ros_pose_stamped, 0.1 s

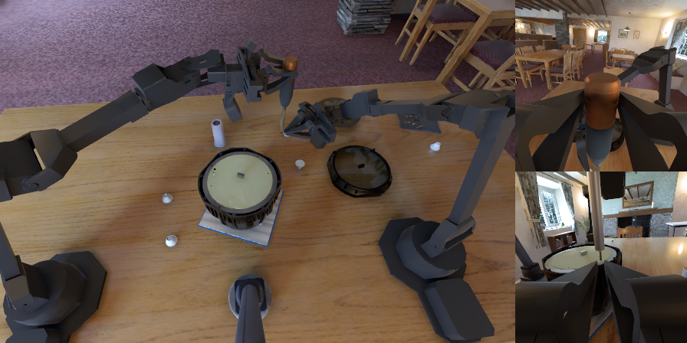R 368 -142 196, -35 94 -3, 94 35 -3, 7. L 364 -124 380, 11 -99 -10, -99 -11 2, 31. Head -6 54. Camera -87 -8 659, 58 -6 -81, -11 -99 0
right_pose: {position: {x: 0.3683, y: -0.1416, z: 0.1959}, orientation: {x: -0.417, y: -0.583, z: -0.387, w: 0.580}}
right_gripper: {position: 0.0070}
left_pose: {position: {x: 0.3635, y: -0.1242, z: 0.3803}, orientation: {x: 0.557, y: -0.491, z: 0.494, w: 0.453}}
left_gripper: {position: 0.0306}
head: {pan: -0.106, tilt: 0.945}

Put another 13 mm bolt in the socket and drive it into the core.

right_pose: {position: {x: 0.3743, y: -0.1555, z: 0.1965}, orientation: {x: -0.420, y: -0.581, z: -0.386, w: 0.580}}
left_pose: {position: {x: 0.3635, y: -0.1242, z: 0.3800}, orientation: {x: 0.556, y: -0.491, z: 0.494, w: 0.453}}
left_gripper: {position: 0.0256}
